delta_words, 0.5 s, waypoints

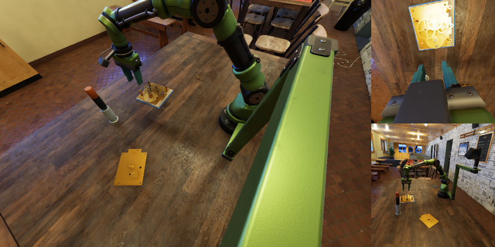R -235 367 487, -2 100 4, 91 4 -41, 44. Camera 534, 0 83 55, 100 0 0

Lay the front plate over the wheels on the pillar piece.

R left 9 down 6 near 107 tipaway 2 ccw 34
